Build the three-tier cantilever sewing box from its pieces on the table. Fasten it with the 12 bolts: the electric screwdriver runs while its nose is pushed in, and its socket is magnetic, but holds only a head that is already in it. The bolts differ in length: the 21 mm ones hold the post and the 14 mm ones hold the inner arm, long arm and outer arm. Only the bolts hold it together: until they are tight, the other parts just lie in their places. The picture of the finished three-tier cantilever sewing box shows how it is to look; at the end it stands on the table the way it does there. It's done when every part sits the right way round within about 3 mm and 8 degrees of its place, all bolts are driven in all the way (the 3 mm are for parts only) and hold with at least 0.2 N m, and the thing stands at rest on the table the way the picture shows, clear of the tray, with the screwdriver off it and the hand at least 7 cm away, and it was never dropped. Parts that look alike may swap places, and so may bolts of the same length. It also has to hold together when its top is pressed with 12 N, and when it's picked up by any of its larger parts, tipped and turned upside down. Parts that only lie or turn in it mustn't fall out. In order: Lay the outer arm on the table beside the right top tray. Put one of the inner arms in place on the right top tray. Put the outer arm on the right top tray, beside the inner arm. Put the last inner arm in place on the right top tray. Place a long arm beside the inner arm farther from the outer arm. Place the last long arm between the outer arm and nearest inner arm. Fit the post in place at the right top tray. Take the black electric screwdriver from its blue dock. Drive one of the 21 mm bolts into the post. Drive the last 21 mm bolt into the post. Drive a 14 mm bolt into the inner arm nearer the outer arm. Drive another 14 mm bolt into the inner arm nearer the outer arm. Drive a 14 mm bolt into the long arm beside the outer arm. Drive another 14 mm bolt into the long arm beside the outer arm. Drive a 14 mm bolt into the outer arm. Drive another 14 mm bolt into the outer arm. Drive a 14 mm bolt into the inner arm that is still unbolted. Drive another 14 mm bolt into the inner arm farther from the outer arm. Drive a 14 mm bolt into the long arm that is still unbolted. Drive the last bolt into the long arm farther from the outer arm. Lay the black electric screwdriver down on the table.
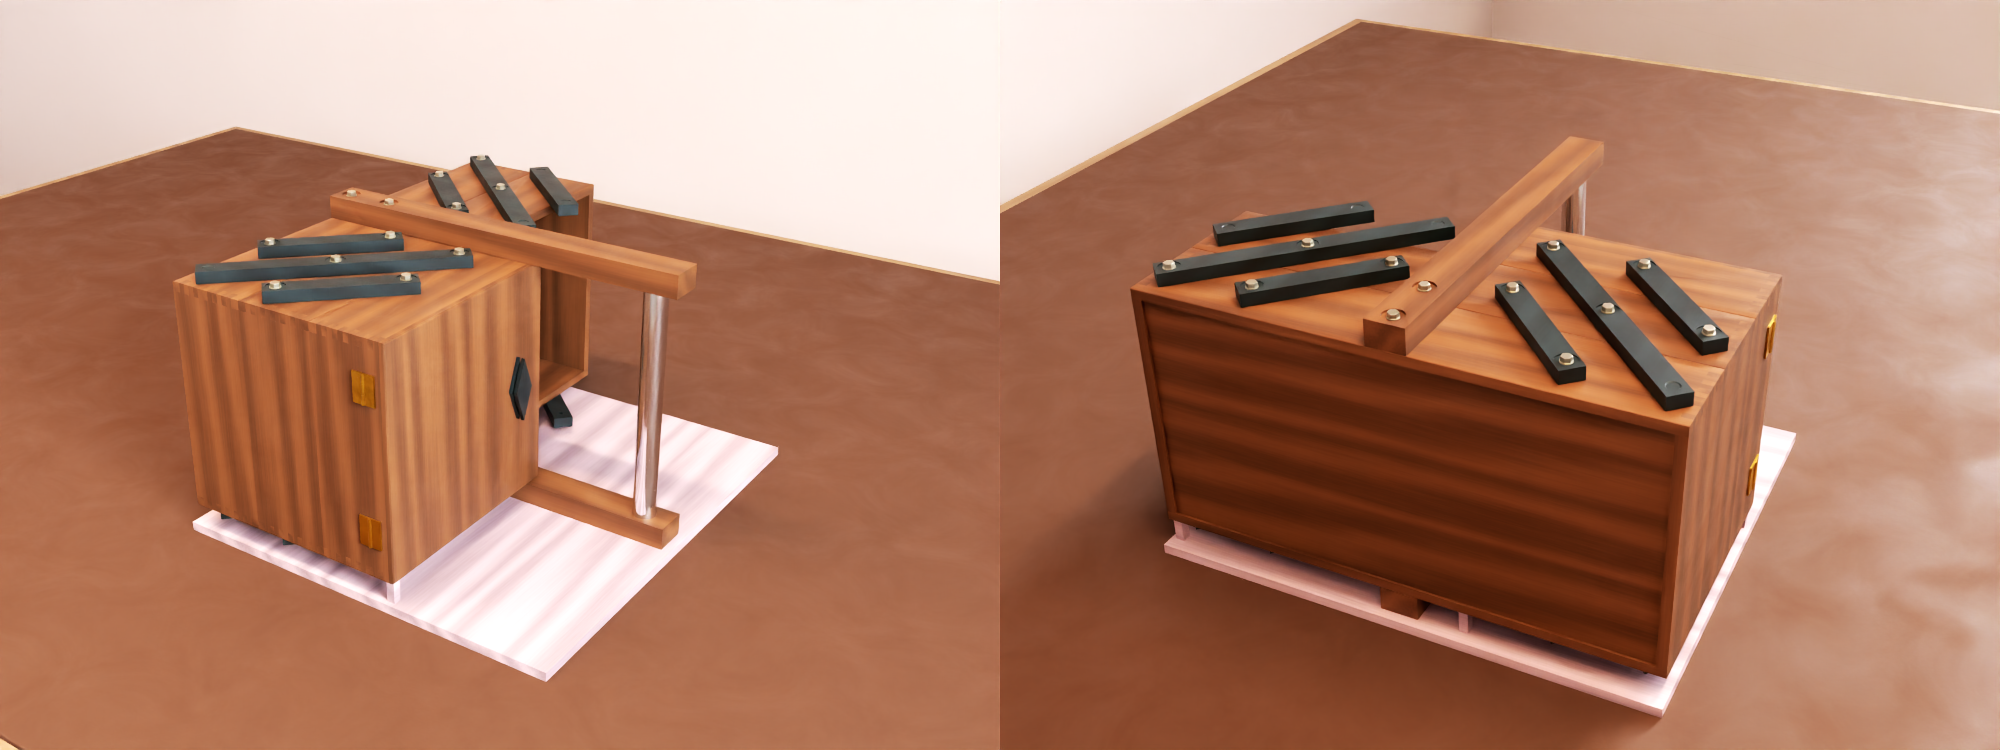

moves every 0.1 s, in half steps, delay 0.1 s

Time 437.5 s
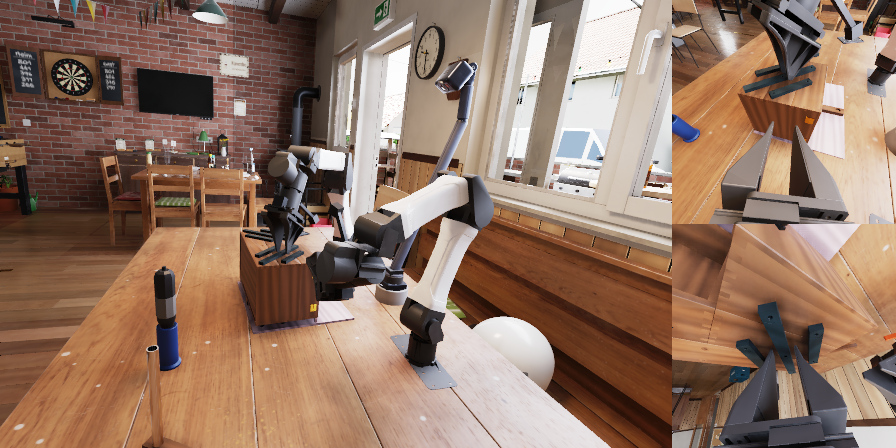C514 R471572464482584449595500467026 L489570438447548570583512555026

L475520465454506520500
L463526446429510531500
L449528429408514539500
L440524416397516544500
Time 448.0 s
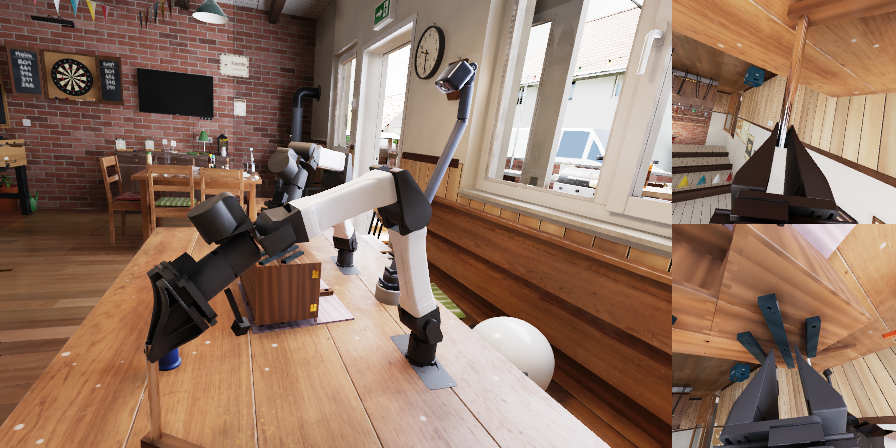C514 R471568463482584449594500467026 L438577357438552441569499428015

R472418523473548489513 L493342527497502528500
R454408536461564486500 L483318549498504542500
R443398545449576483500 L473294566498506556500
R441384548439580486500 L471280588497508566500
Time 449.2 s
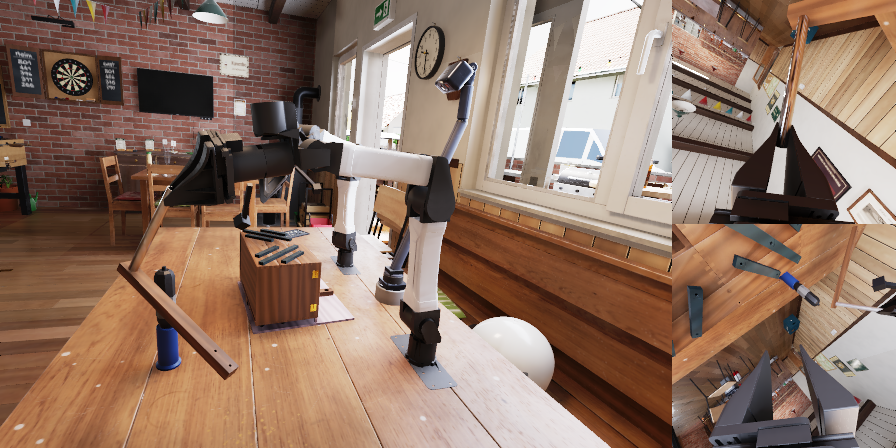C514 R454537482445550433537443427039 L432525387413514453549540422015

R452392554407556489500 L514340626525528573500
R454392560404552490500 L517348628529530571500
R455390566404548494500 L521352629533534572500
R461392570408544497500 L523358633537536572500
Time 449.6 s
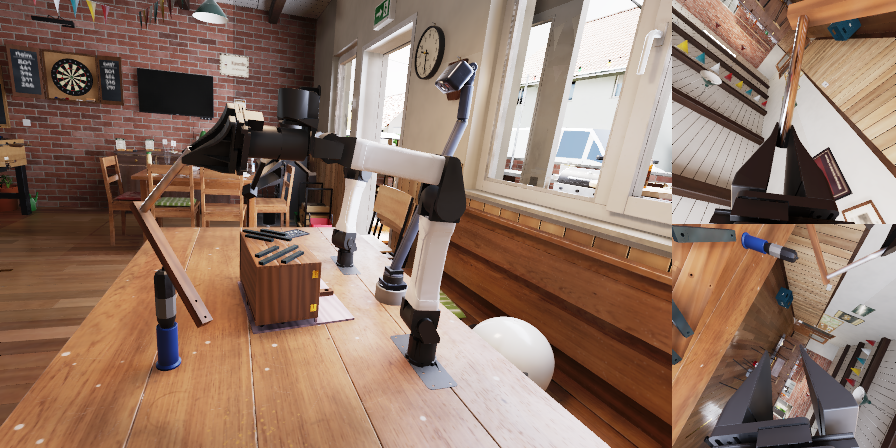C514 R448527491431529434517418446039 L433511403407497464528558423015

R465396571411538501500 L522368637541540570500
R460414554427530503500 L508396645546544567500
R452432533443522504500 L495424650550548561500
R453442507459512508500 L489446652553550556500
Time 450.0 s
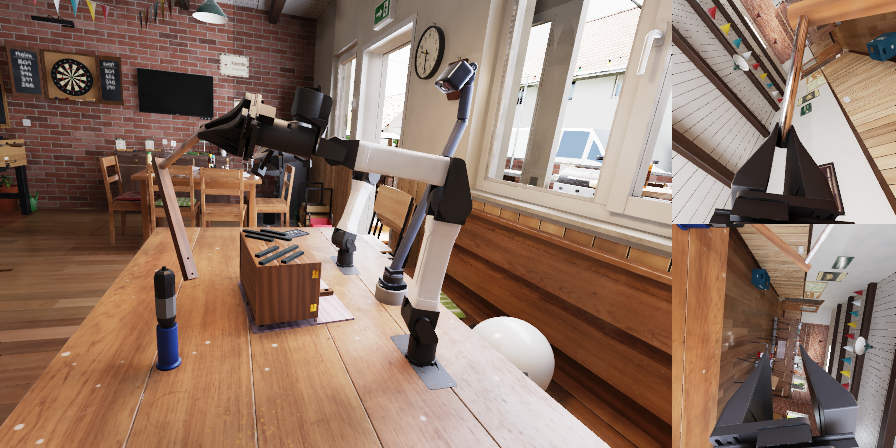C514 R444517500421509440511404473039 L432502422404481478502573432015

R459450490473504509500 L489460652555550552500
R464466480 L489472648555550550500
R468480479 L488488643556550546500
L490506640554552542500
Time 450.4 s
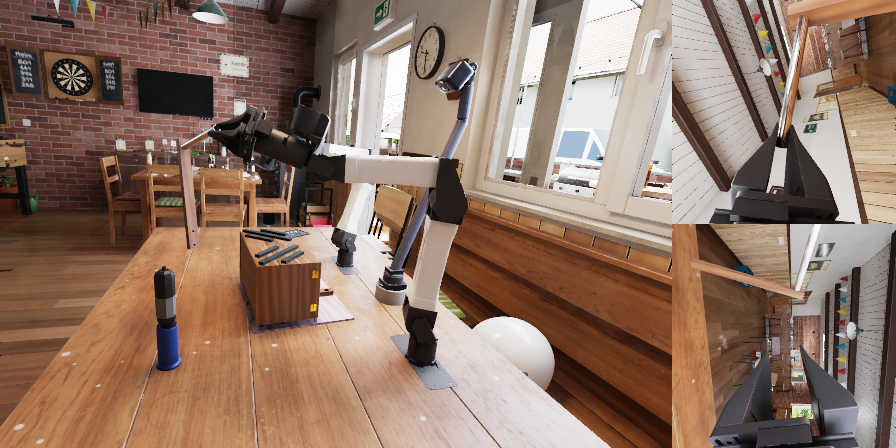C514 R439515498419503441512403480039 L430503442405470493477584451015

L497516634555552538500
L507520629555552538500
L520516625555550538500
L531510614553548535500
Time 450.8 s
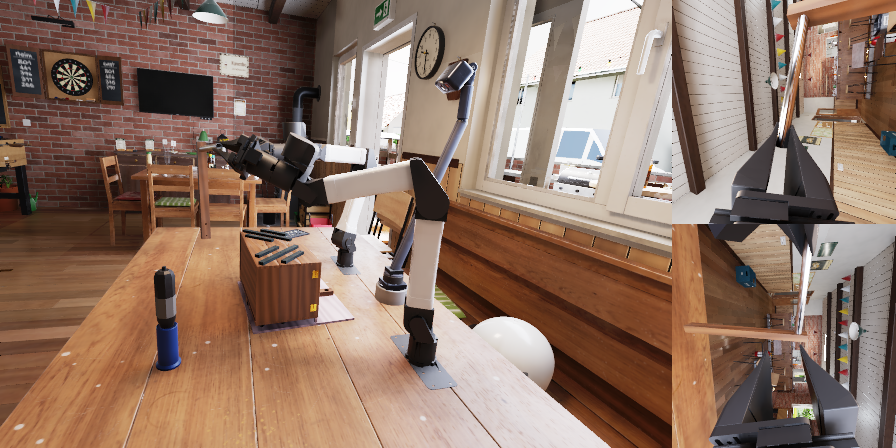C514 R438515497419502441512403480039 L426513461407464506464590474015

L538502598547542533500
L542492579541536530500
L543482557535528528500
L538476540530522523500
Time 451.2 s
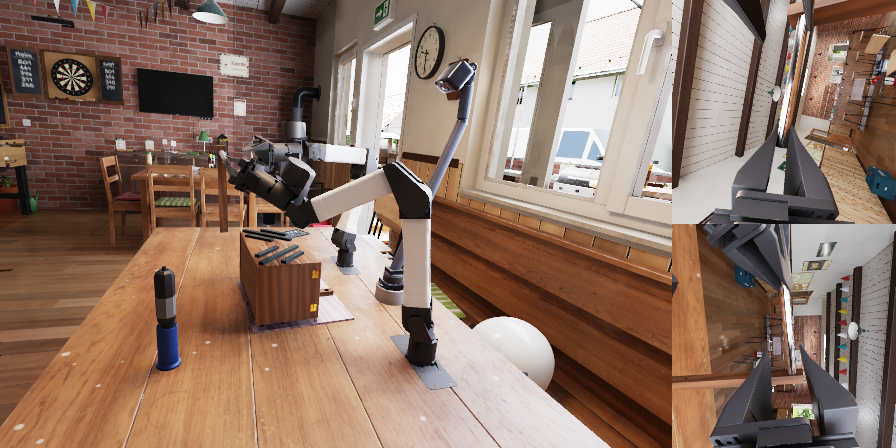C514 R438515497419502441512403480039 L428519475411457515456590494015

L531478527
L524478517519512516500
L519482510
hold
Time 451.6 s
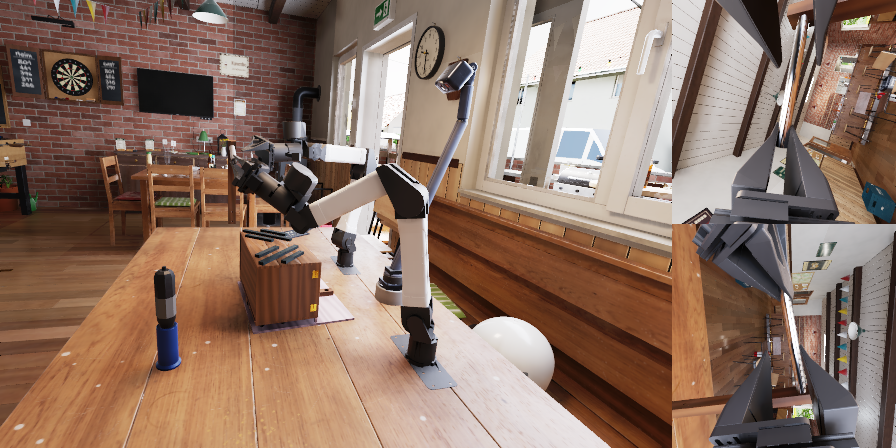C514 R438515497419502441512403480039 L431517478414452516452587501015

hold
hold
hold
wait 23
R494472499494500503500
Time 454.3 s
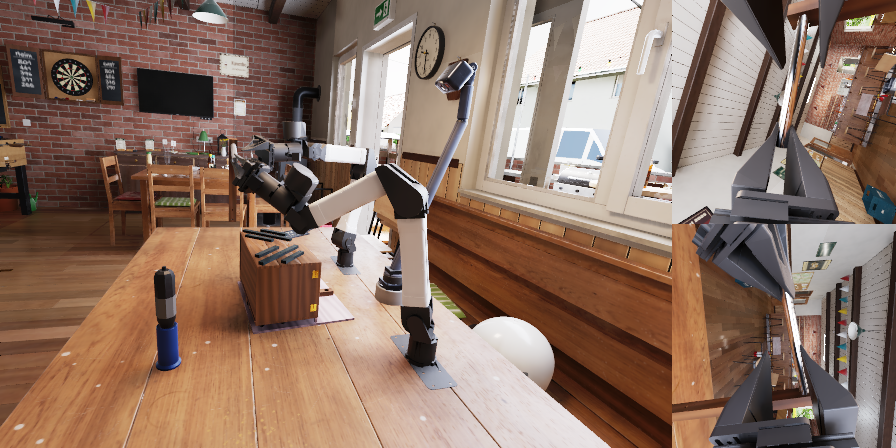C514 R438515497419502441512403480039 L431517478414451516451587502015

R487478493496504500500
R480482484498506498500
R470480477
R466484475498508496500
R469486473
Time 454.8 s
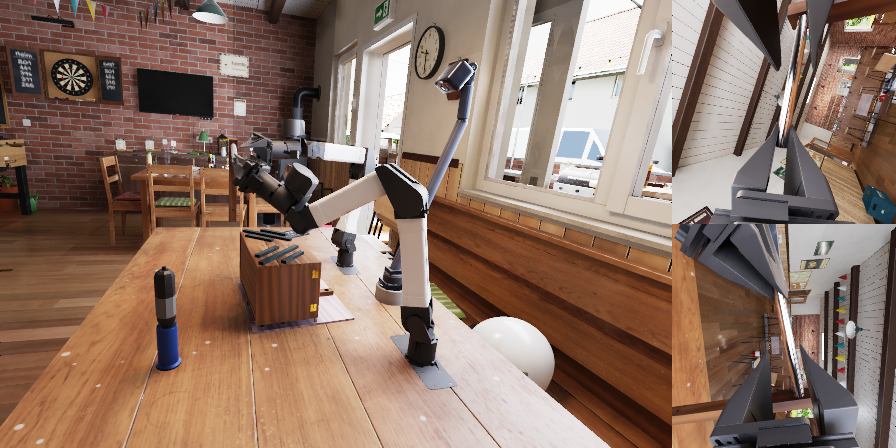C514 R435512496419501442513403481039 L431517478414451516451587502015

R475488473
R480486478498504496500
R486486482
hold
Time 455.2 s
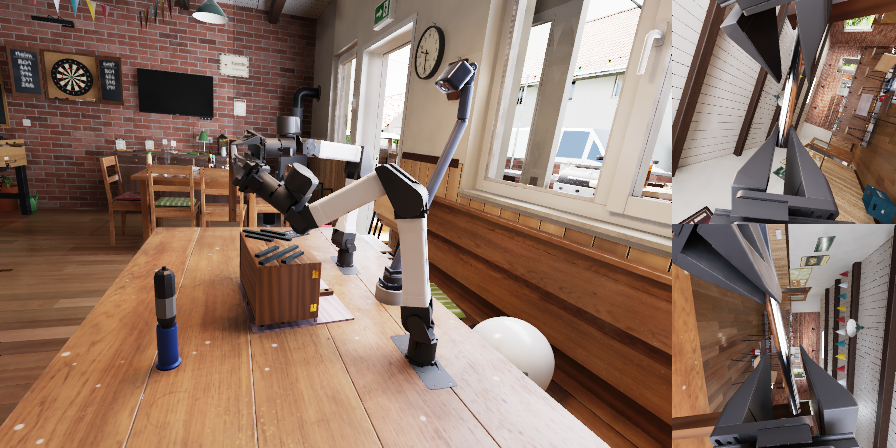C514 R432511492418501443512403481039 L431517478414451516451587502015

hold
R497496494
R497498494
hold
hold
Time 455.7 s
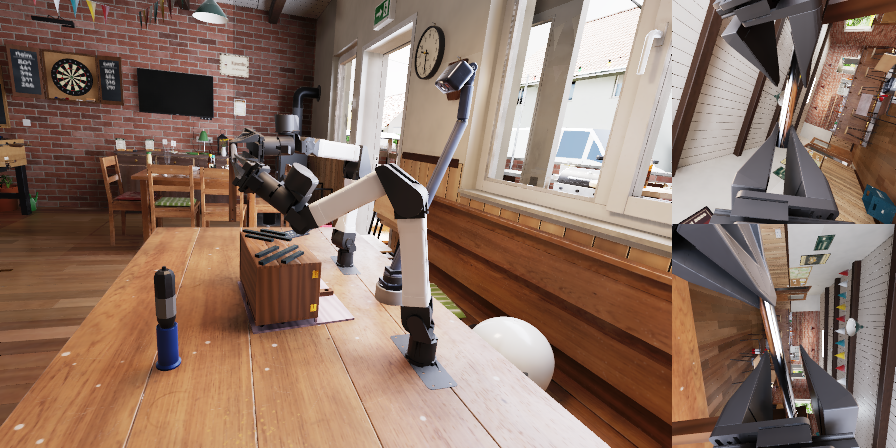C514 R431510491417501444512403481039 L431517478414451516451587502015

hold
R499498494498502496460
hold
hold
hold
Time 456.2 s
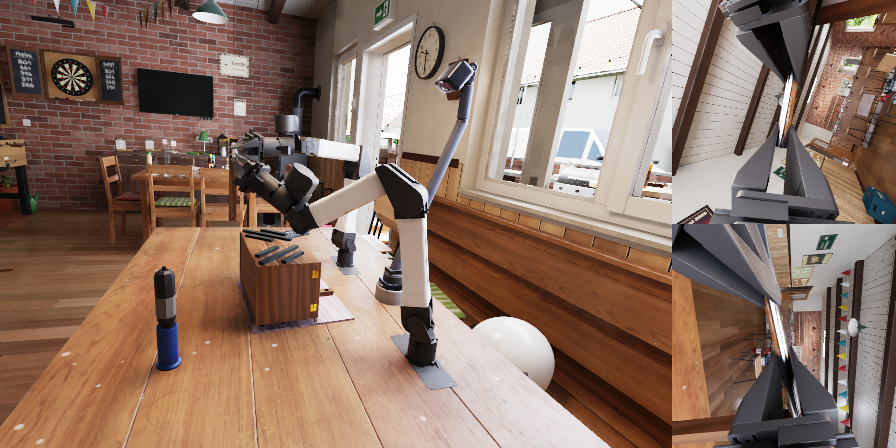C514 R431511491417502444511403480014 L431517478415451516450587503015

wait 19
R498490496496500500500
hold
L508496505508506505529
hold
hold
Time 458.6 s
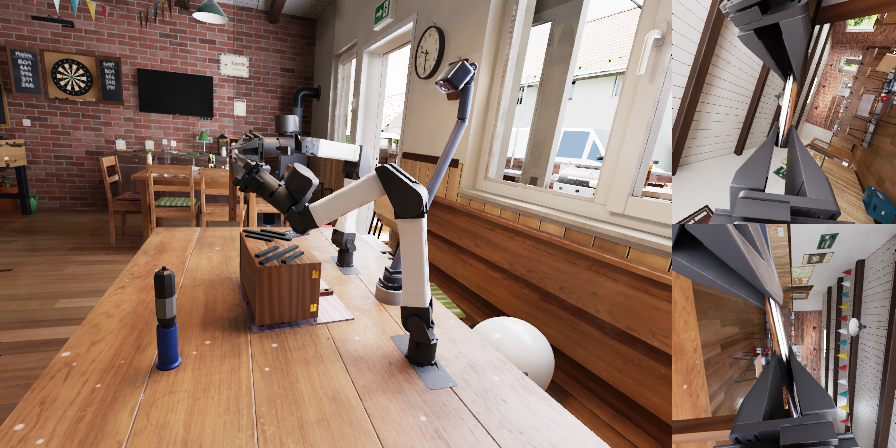C514 R431511491417503444510402480014 L432516478415450516449586504039

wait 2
L501508506
hold
L512510499500500500500
L527510491498494502500
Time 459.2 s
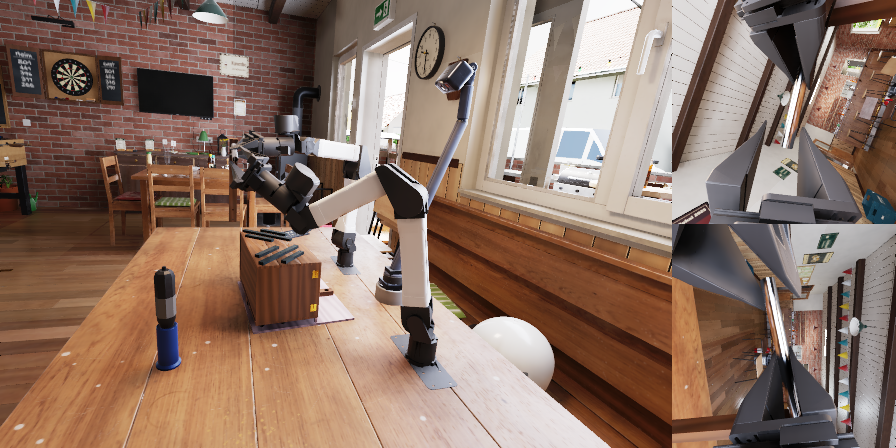C514 R431511491417503444510402480014 L432515478416448515449586505044

L542516486496494502500
L554522485494492501500
L561524488492494499500
L565534496487496493476
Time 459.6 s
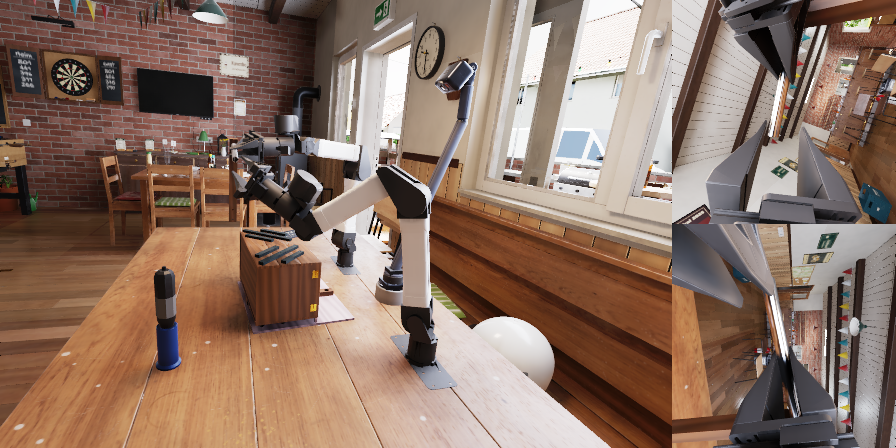C514 R431511491417503444510402480014 L436523477413453516453588501044

L566558521474502481500
L564582547459508470500
L562602562448512459500
L558616568440516452500
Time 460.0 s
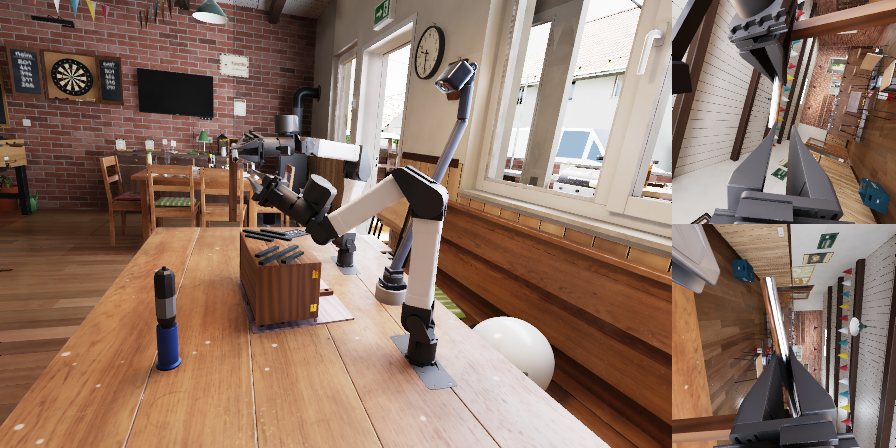C514 R431511491417503444510402480014 L444529480411462523459591493020

L560628560437516447500
L565636553433518447500
R517492496505492509500 L572628545433520449500
R543496494518482520500 L578612540434522453500
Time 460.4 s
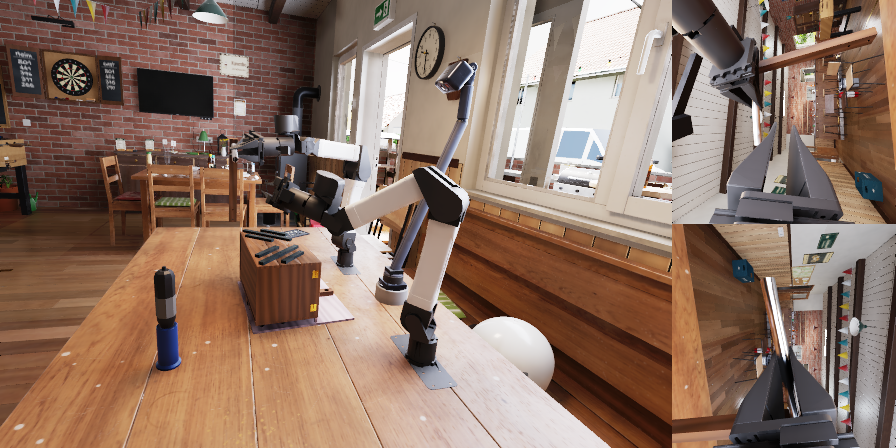C514 R431511491417503444510402480014 L452540488408486535475593473020

R569512493533470531500 L589604533436524457500
R591532495548458541500 L598598524436526457500
R609546497556450548500 L605590517438530462500
R613550497557446552500 L612582509438532462500
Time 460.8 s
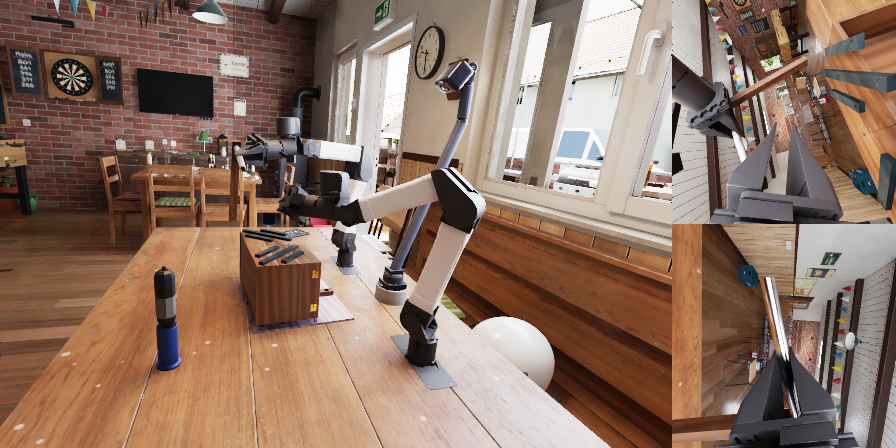C514 R438516491424505435522408468014 L463554492411513545488586451020

R617558496557442554500 L617576500437534464500
R617570494557440556500 L621576492437536466500
R617576494555438556500 L626574482437536466500
R619580498551436557500 L627574473437536466500
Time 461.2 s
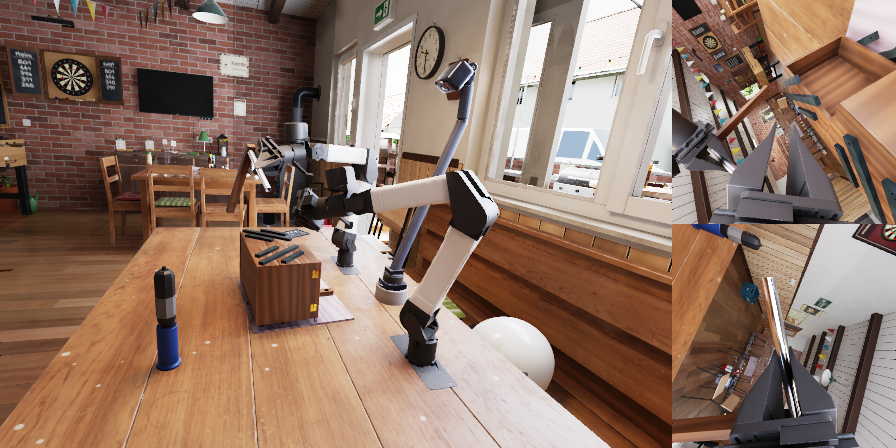C514 R452525490440509421548424456014 L477563493422537550491572432020

R618578504546434559500 L628568463437536466500
R620574508540432562500 L625560452439536466500
R618572510536432564500 L614552445443530468500
R616572510529430567500 L596544441448524473500
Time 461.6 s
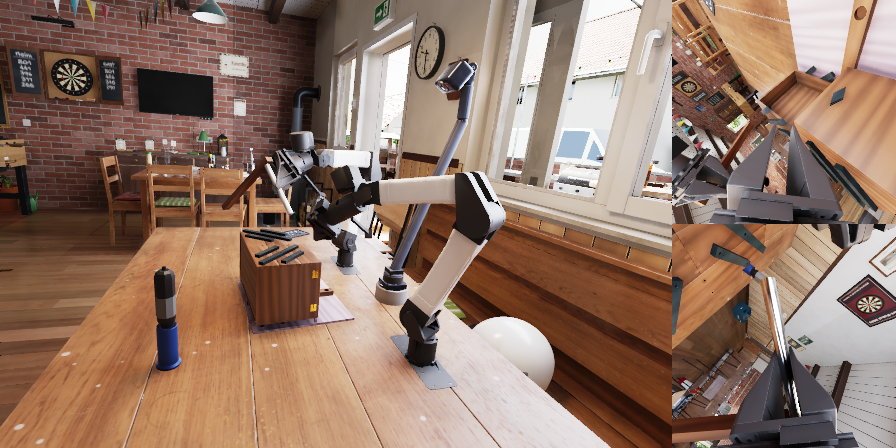C514 R466536490461515409573445459014 L492572489436561547490554416020

R609572511525428569500 L578542445456518476500
R603574512521428568500 L559540454462514478500
R597572512515428572500 L544532464470512483500
R594566509506428577500 L532520477477508488500
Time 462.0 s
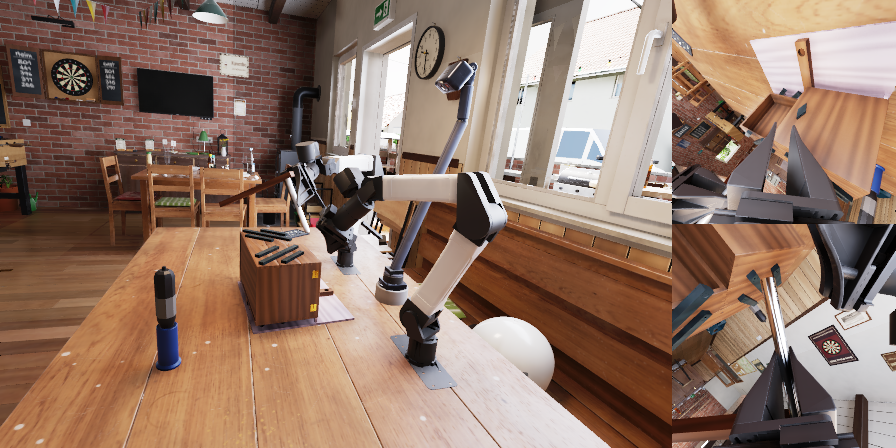C514 R479548492484520403593469478014 L501579483446575539489539409020

R594566509500426578500 L521510486
R590566509494426580500
R586566509488426577500
R584566508484426577500 L500496496494502499500
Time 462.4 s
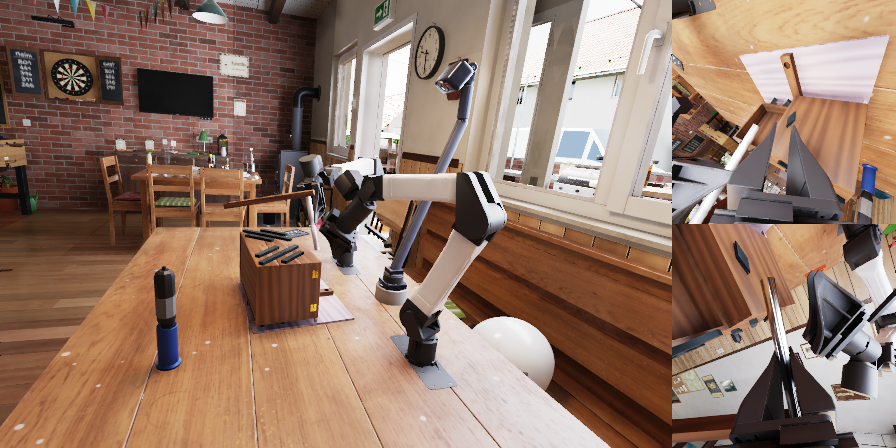C514 R492561494508524403600494507014 L504581482450579536488535407020

R579568510479430570500
R573572509478434562500 L498494500
R558570506477448548500
R538564500480462534500
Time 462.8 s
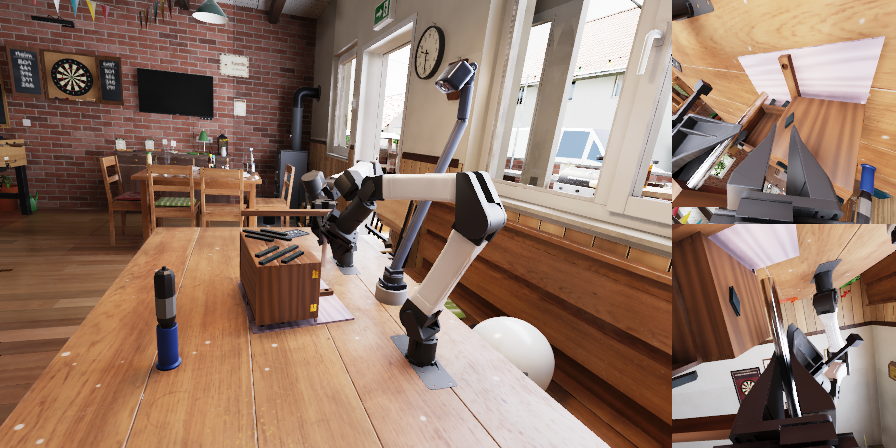C514 R502575497529527408593514533014 L504581481451579536488535407020

R523548494483476524500
R509532491
R503518488
R501512488485492513500
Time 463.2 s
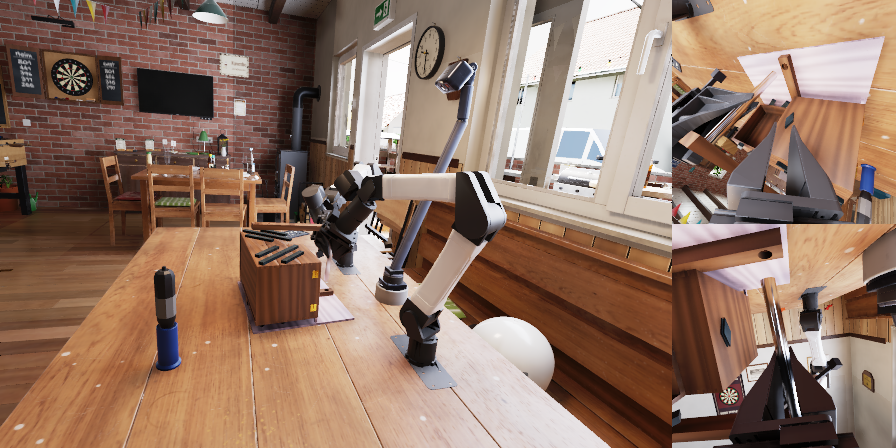C514 R505584498534527410590519540014 L504581481451579536488535407020

R501504490
R501498490
hold
hold
